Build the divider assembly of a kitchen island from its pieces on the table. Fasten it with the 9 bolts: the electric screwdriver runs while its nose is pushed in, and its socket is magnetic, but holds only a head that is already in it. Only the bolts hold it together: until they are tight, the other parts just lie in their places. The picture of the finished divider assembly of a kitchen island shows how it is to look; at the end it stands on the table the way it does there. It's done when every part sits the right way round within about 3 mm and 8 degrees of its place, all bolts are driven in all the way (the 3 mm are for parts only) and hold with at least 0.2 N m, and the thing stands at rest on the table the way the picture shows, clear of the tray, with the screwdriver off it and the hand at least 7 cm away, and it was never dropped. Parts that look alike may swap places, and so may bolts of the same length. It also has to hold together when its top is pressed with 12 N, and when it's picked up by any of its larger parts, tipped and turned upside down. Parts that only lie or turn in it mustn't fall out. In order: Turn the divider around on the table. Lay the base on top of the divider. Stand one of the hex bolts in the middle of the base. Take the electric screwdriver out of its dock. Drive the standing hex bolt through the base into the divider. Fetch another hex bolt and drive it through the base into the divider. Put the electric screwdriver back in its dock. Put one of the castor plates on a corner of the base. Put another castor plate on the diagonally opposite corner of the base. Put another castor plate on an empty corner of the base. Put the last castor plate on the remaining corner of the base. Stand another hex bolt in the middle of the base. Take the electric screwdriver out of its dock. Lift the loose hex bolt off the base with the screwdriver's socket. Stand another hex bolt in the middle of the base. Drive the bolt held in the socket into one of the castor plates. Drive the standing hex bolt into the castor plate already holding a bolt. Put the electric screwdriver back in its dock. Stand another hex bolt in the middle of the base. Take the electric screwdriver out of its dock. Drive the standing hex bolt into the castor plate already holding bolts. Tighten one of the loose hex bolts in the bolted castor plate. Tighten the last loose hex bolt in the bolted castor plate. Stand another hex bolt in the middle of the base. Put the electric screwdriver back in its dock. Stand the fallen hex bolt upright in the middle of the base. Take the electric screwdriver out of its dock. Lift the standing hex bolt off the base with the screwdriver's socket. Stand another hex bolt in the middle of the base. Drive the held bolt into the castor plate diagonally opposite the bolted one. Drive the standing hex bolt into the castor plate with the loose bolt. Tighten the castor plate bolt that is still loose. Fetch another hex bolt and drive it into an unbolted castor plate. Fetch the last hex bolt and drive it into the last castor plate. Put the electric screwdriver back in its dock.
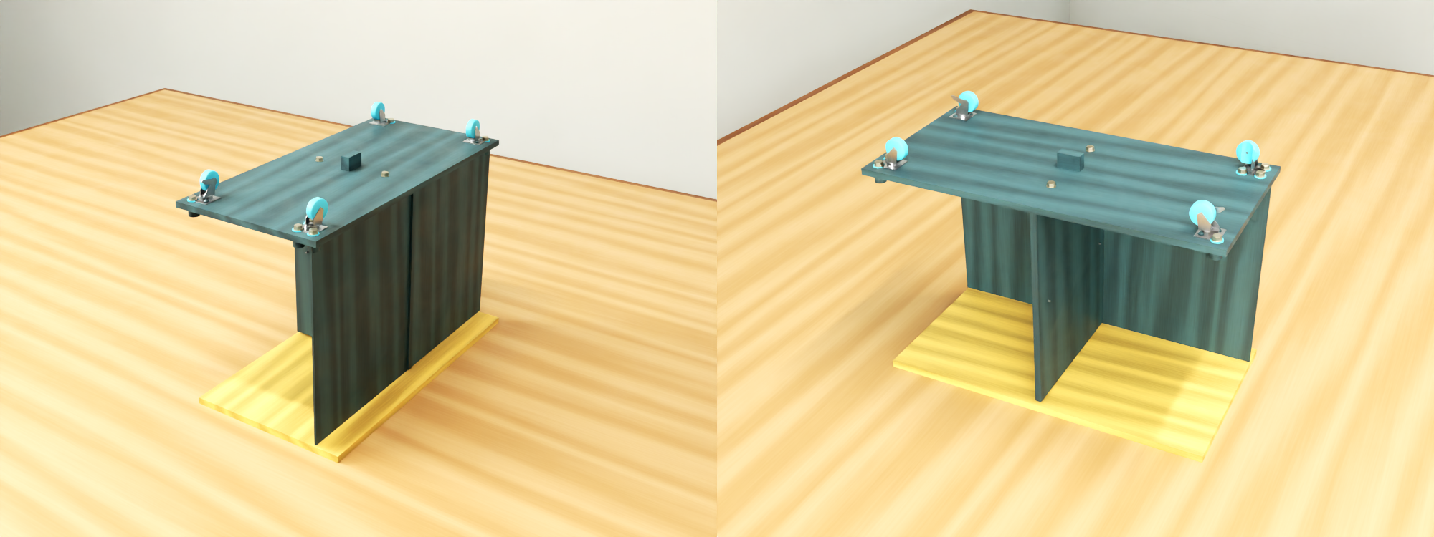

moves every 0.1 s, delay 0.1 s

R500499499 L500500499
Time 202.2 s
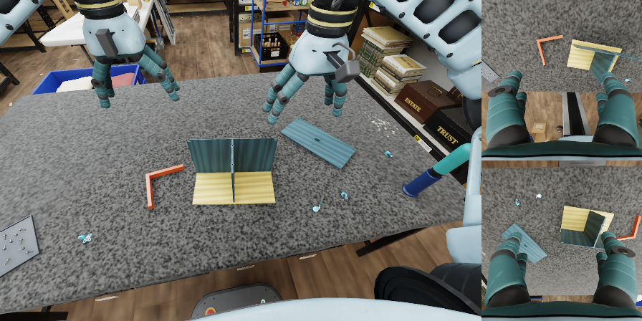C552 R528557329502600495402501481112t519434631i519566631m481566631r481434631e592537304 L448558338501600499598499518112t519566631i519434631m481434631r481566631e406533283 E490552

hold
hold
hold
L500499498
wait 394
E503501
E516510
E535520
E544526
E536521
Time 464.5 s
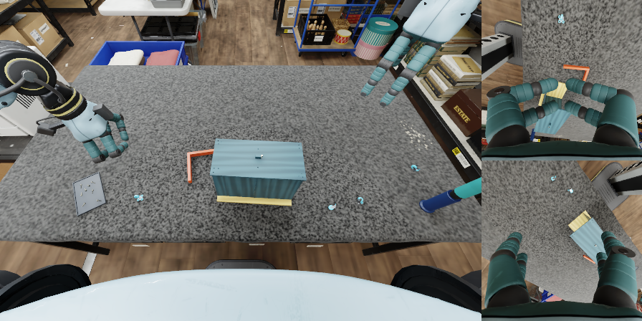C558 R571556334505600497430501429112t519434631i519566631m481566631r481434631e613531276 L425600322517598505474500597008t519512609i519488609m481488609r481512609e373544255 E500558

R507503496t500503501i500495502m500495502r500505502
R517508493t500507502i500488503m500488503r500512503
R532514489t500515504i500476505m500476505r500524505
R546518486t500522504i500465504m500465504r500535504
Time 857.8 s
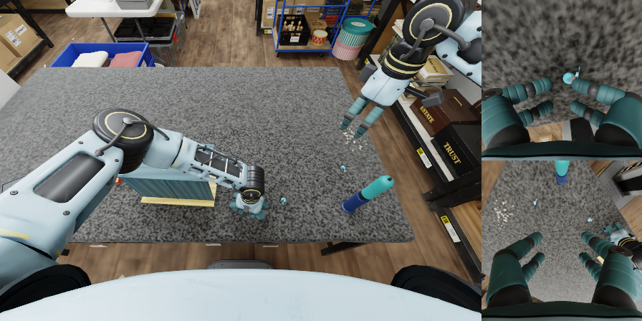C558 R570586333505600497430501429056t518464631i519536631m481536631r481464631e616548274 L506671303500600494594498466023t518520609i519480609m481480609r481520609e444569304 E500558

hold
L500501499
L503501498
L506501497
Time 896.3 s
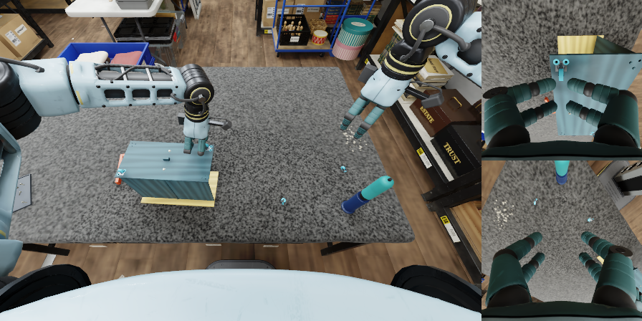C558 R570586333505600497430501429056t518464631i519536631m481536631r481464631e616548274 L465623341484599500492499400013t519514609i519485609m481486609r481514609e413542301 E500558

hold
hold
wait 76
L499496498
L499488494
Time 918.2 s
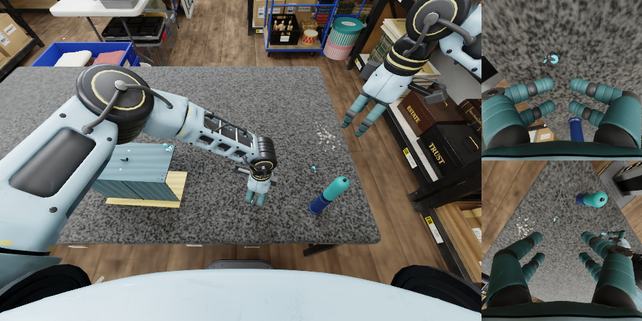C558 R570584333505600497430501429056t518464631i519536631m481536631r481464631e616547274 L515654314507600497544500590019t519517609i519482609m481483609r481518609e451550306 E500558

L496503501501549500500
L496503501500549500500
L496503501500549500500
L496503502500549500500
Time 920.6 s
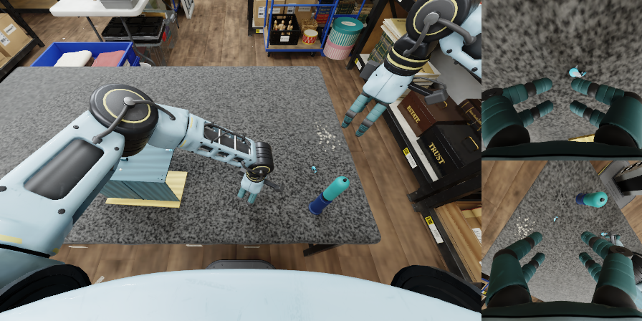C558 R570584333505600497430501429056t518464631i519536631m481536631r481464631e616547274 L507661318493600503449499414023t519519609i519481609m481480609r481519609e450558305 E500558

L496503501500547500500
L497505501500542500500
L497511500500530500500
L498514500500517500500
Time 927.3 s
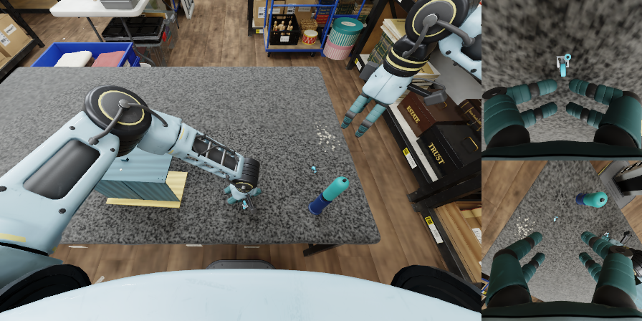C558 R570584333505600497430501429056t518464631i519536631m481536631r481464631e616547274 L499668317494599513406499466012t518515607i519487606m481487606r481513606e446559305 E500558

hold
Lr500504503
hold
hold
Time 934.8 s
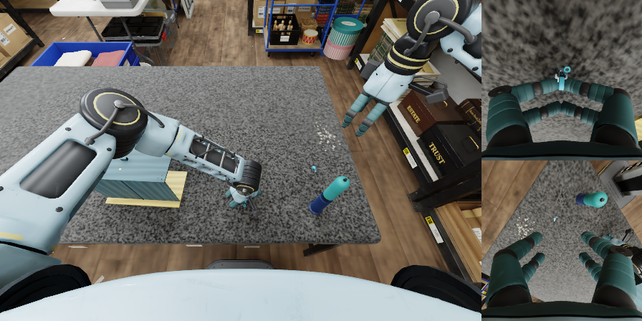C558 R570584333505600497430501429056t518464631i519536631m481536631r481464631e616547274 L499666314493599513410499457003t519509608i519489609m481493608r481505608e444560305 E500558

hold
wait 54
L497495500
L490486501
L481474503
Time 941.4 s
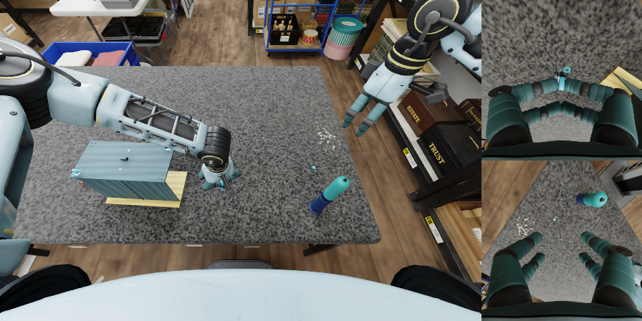C558 R570584333505600497430501429056t518464631i519536631m481536631r481464631e616547274 L480638319494599514410500457003t519509608i519489609m481493608r481505608e420538303 E500558

L463470508499476500500
L463476507500463500500e475487485
L464482507500455500500
L464487507499452500500
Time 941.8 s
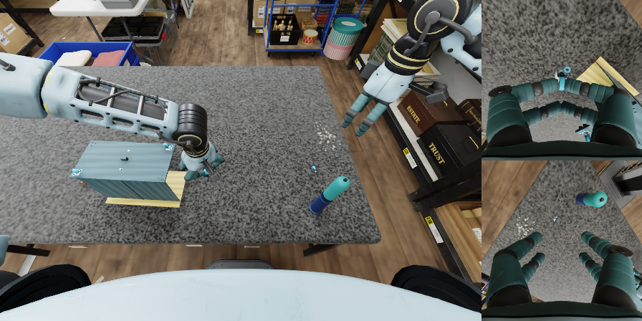C558 R571584333505600497430501429056t518464631i519536631m481536631r481464631e616547274 L468628322492599512420500440003t519509608i519489609m481493608r481505608e409532297 E500558

L465491508499451500500
L465493509500451500500e480507489
L465494509500451500500
L465494508500451500500
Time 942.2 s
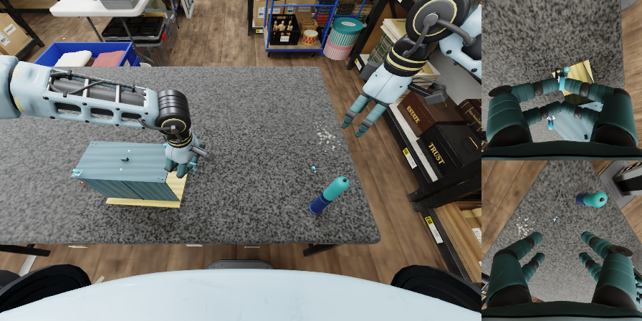C558 R571584333505600497430501429056t518464631i519536631m481536631r481464631e616547274 L457625325488599505462500408003t519509608i519489609m481493608r481505608e402532293 E500558

L465495507500451500500
L466496508500451500500
L466496508500451501500
L467496509500451501500e484511488
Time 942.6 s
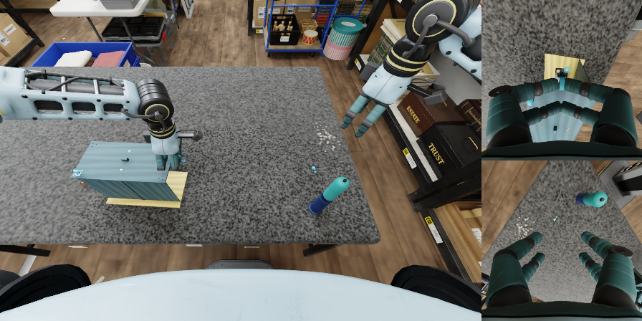C558 R571584333505600497430501429056t518464631i519536631m481536631r481464631e616547274 L447623327487599498515500401003t519509608i519489609m481493608r481505608e396534289 E500558

L467495509501451501500
L467495508501451500500
L466495508501451500500
L465496507501451500500
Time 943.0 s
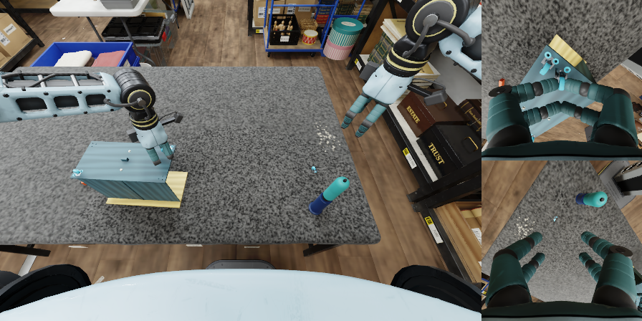C558 R571584333505600497430501429056t518464631i519536631m481536631r481464631e616547274 L436622330490599492564500423003t519509608i519489609m481493608r481505608e390537284 E500558

L465496507500451501500
L465497507500451501500
L465497507500451501500
L465497507501451501500
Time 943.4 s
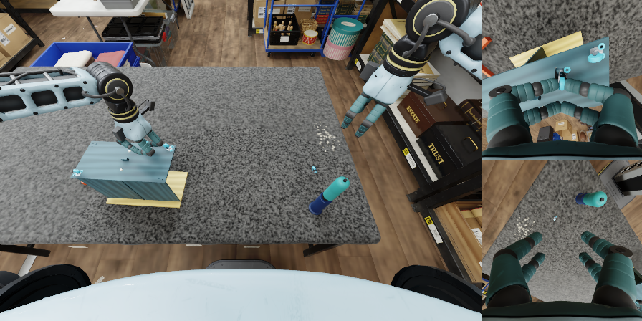C558 R571584333505600497430501429056t518464631i519536631m481536631r481464631e616547274 L426621333495599488595500468003t519509608i519489609m481493608r481505608e386539280 E500558

L466496508501451501500
L466495508501451501500
L467494508501451501500
L467494508500451501500
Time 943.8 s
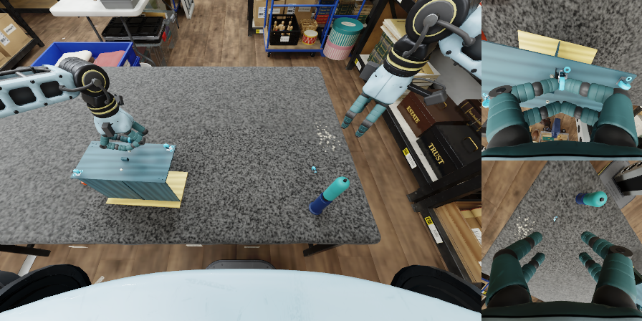C558 R571584333505600497430501429056t518464631i519536631m481536631r481464631e617547274 L415620336502599488598501522003t519509608i519489609m481493608r481505608e383540276 E500558

L466495508500451501500
L465495508500451501500
L466496508500451501500
L466495507500451501500
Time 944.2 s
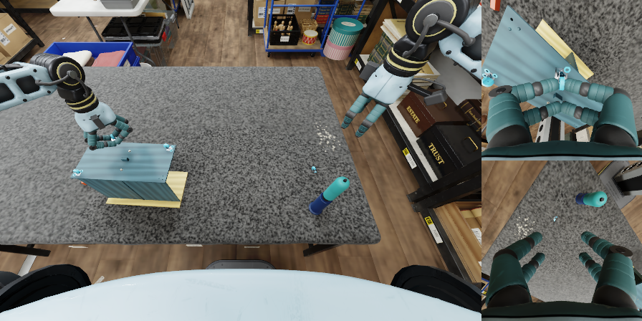C558 R571584333505600497430501429056t518464631i519536631m481536631r481464631e617547274 L404618339507599490572502569003t519509608i519489609m481493608r481505608e381541272 E500558

L468495507500452501500
L470497506500455501500
L475501505500463501500
L481507503500473501500
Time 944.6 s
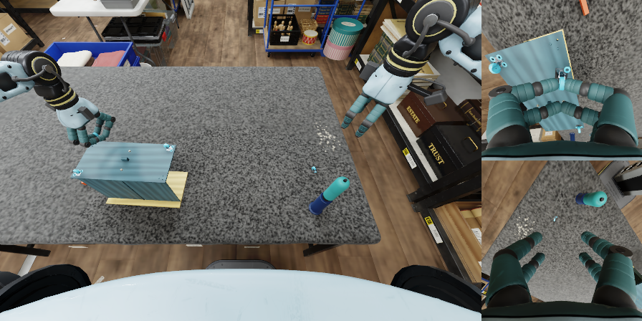C558 R571584333505600497430501429056t518464631i519536631m481536631r481464631e617547274 L394617342511599495527502596003t519509608i519489609m481493608r481505608e380542270 E500558

L489514501500484501500
L495517499
hold
hold
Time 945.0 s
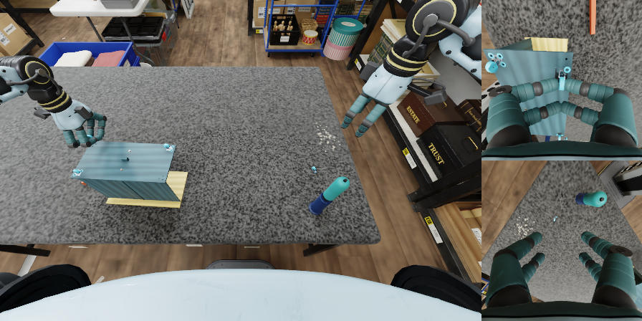C558 R571584333505600497430501429056t518464631i519536631m481536631r481464631e617547274 L389620343511599497503503600003t519509608i519490609m481493608r481505608e380544270 E500558

hold
L500500499
hold
hold
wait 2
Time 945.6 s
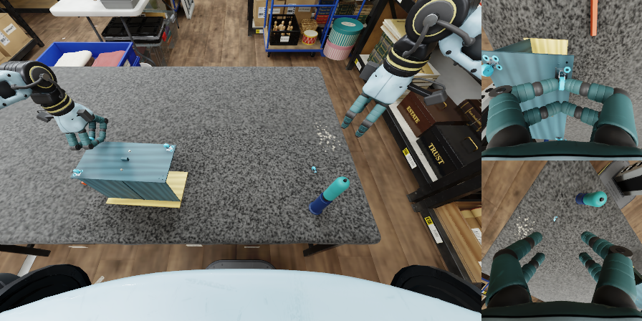C558 R571584333505600497430501429056t518464631i519536631m481536631r481464631e617547274 L389622343511599497503503600003t519509608i519490609m481493608r481505608e380544270 E500558

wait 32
Li500505497
hold
hold
hold
hold
hold
hold
hold
L500501498501500500500
L500502498
L499504498502501500500
L499505498t500496498
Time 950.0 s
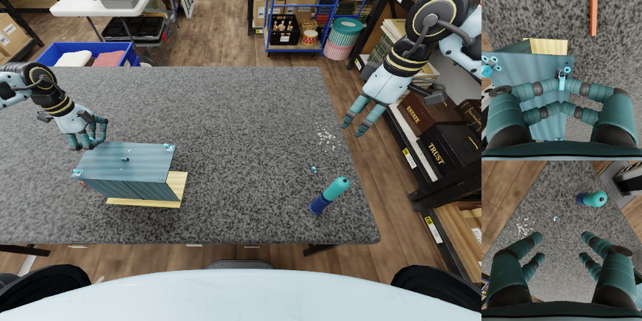C558 R571584333505600497430501429056t518464631i519536631m481536631r481464631e617547274 L389623343511599498503502600003t519509608i519489609m481493608r481505608e380544270 E500558

L498506498502501500500
L498506498502501500500
L498505498
hold
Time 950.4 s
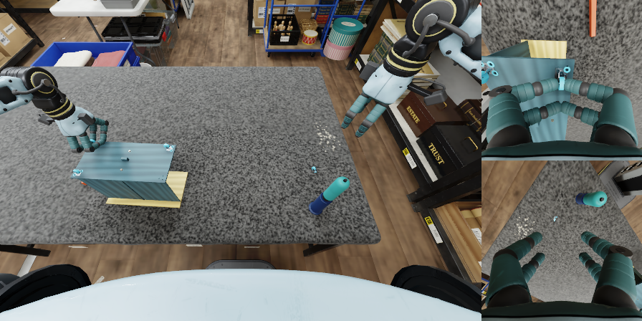C558 R571584333505600497430501429056t518464631i519536631m481536631r481464631e617547274 L388625343511599500504500600003t519508608i519489609m481493608r481505608e379545269 E500558

hold
hold
hold
hold
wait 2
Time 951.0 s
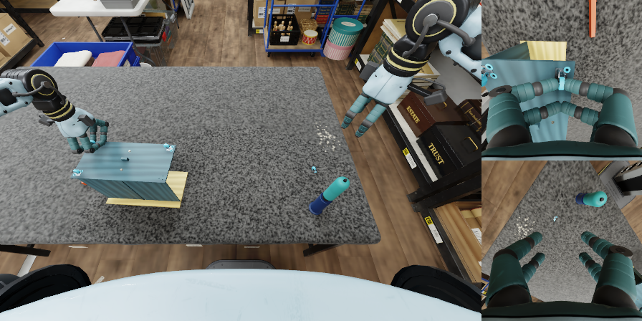C558 R571584333505600497430501429056t518464631i519536631m481536631r481464631e617547274 L388625342511599500504500600003t519508608i519489609m481493608r481505608e379545269 E500558

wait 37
L500501499
L500502499
hold
hold
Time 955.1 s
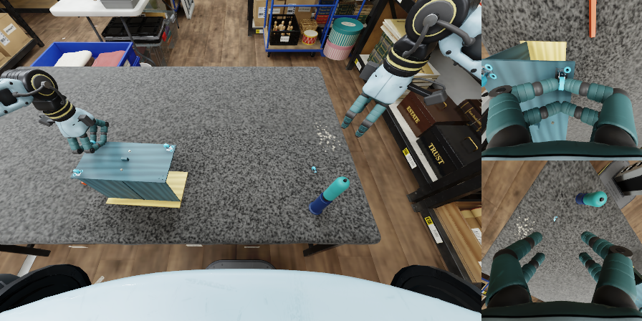C558 R571584333505600497430501429056t518464631i519536631m481536631r481464631e617547274 L388626343511599500504500600003t519508608i519489609m481493608r481505608e379545269 E500558

Lt500497498
hold
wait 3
L500500499500499499500
L500501500500496499500
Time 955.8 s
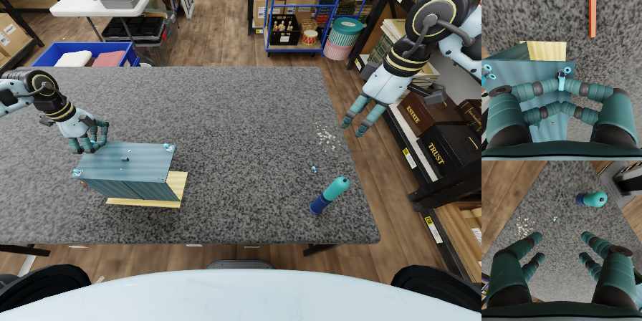C558 R571584333505600497430501429056t518464631i519536631m481536631r481464631e616547274 L388626343511599500504500600003t519508608i519489609m481493608r481505608e379545269 E500558

L500501501500494500500
L500501501500494500500i500506496
hold
L500500498
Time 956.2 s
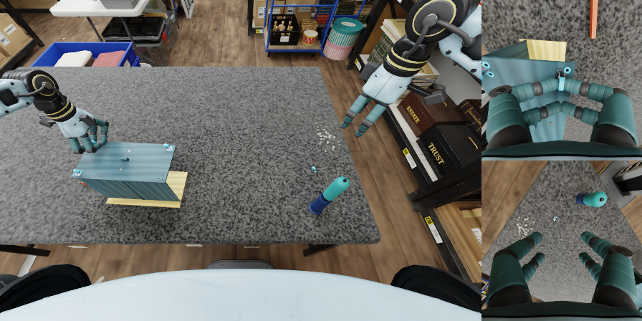C558 R571584333505600497430501429056t518464631i519536631m481536631r481464631e616547274 L388626343511599500499500600003t519508608i519489609m481493608r481505608e379545270 E500558

hold
hold
L500500498500503500500
L500500497500509500500
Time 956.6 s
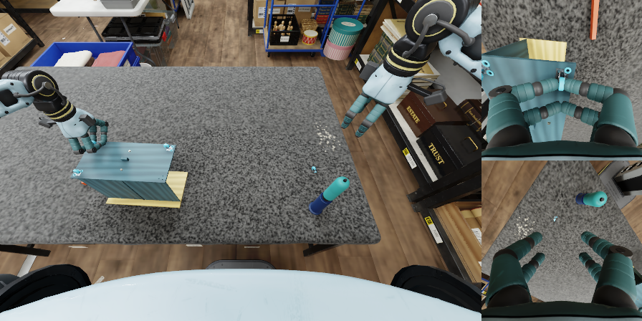C558 R571584333505600497430501429056t518464631i519536631m481536631r481464631e617547274 L388626343511599501498500600003t519508608i519489609m481493608r481505608e379546269 E500558

L500500497500513500500
L500500498
Lt500497499
L500500498
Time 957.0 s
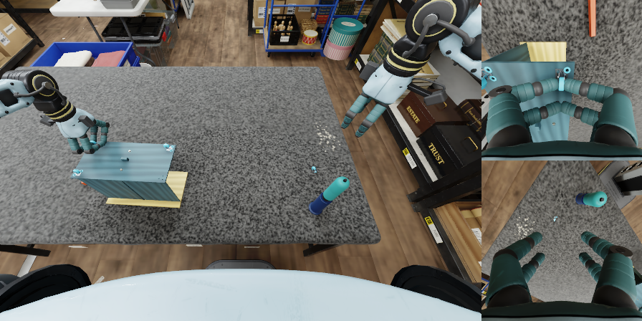C558 R571584333505600497430501429056t518464631i519536631m481536631r481464631e616547274 L388626342511599499508500600003t519508608i519489609m481493608r481505608e379546269 E500558

L499500497
hold
L499500498500498500500
L499500501500492500500
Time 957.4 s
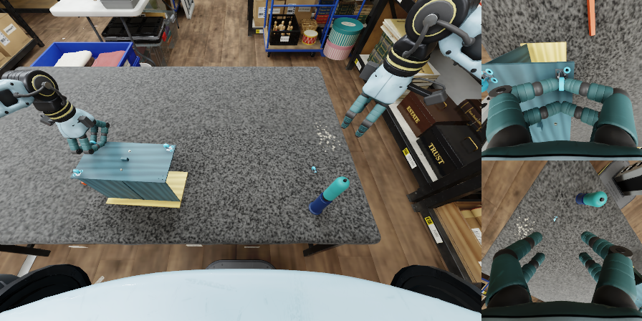C558 R571584333505600497430501429056t518464631i519536631m481536631r481464631e616547274 L388626342511599499510500600003t519508608i519489609m481493608r481505608e379546269 E500558

L499500503500488500500
L499500503500489500500
L499500501
L500500499
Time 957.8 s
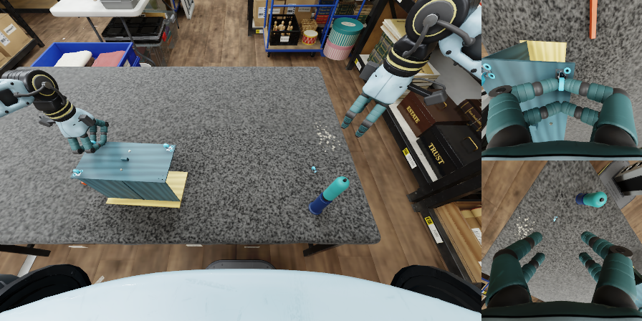C558 R571584333505600497430501429056t518464631i519536631m481536631r481464631e616547274 L387626343511599500500500600003t519508608i519489609m481493608r481505608e379546270 E500558

L500500498
L500500497
L499500497501503499500e501497501
L499500498500509499500
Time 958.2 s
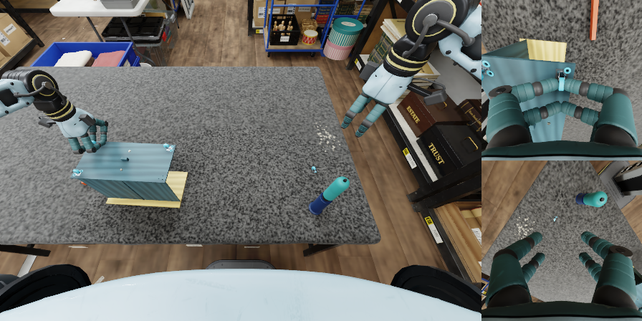C558 R571584333505600497430501429056t518464631i519536631m481536631r481464631e616547274 L387626343511599500498500600003t519508608i519489609m481493608r481505608e379546269 E500558

L499500498500513500500
Lt500497498i500505497m500504498
L500500499500506500500r500497498
L500500498i500504498
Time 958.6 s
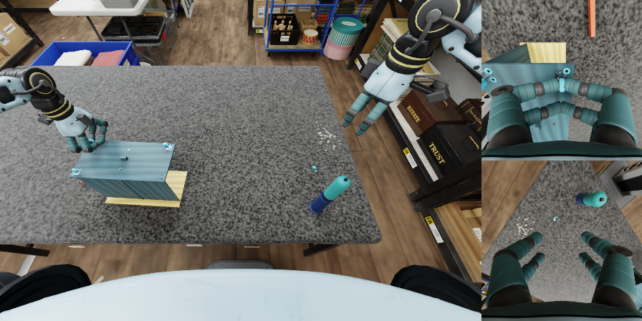C558 R571583333505600497430501429056t518464631i519536631m481536631r481464631e616547274 L387625343511599499508500600000t519507608i519492607m481495607r481504607e379544270 E500558

L500500497
hold
L500499498500499500500
L500499500500496500500t500497498
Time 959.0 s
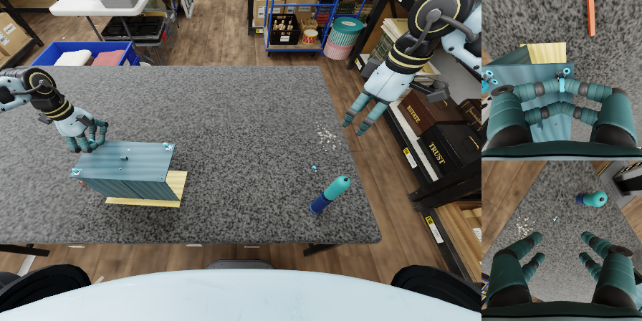C558 R571583333505600497430501429056t518464631i519536631m481536631r481464631e616547274 L387625342511599499510500599000t519507608i519492607m481495607r481504607e379544269 E500558

L500499500500494500500
L500500500500494500500
hold
hold
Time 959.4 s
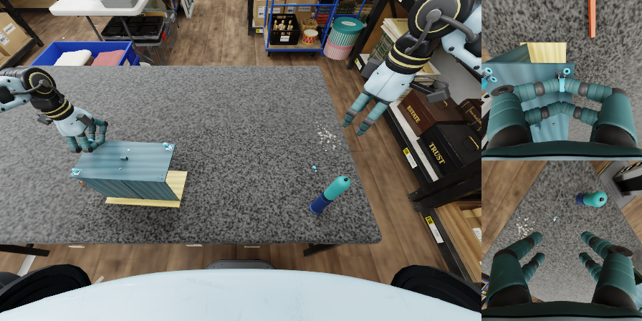C558 R571583333505600497430501429056t518464631i519536631m481536631r481464631e616547274 L387625343511599500505500600000t519507608i519492608m481495607r481504607e379544270 E500558

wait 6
Lt500498499i500502499m500501499r500498499
Lt500501500i500499500m500499500r500501500
Lt500503500i500497500m500497500r500503500
Lt500505500i500495500m500496500r500505500
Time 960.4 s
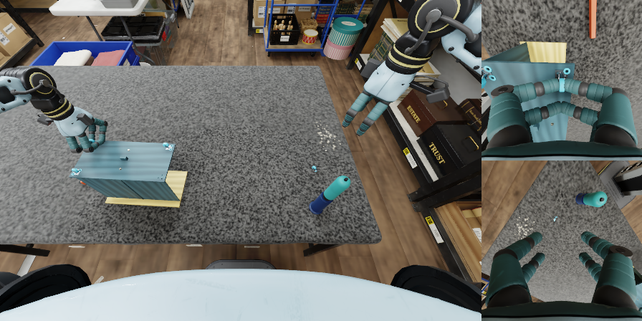C558 R571583333505600497430501429056t518464631i519536631m481536631r481464631e616547274 L387625343511599500504500600000t519507608i519492608m481494607r481504607e379544270 E500558

Lt500507500i500494500m500493500r500508500
Lt500505501i500496501m500494501r500507501
Lr500506502
Lm500497502
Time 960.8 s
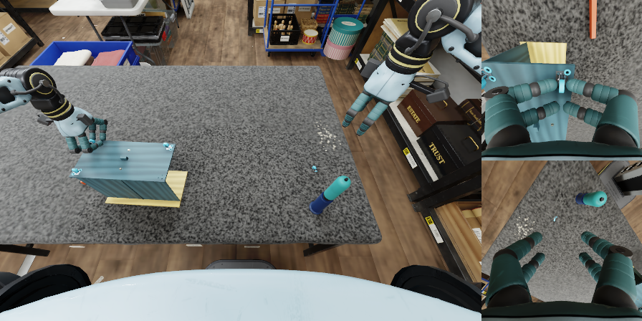C558 R571583333505600497430501429056t518464631i519536631m481536631r481464631e617547274 L387625343511599500504500600011t519514608i519486608m481489607r481511607e379544270 E500558

Lm500498501
hold
L501498499
L501496499
L501493499
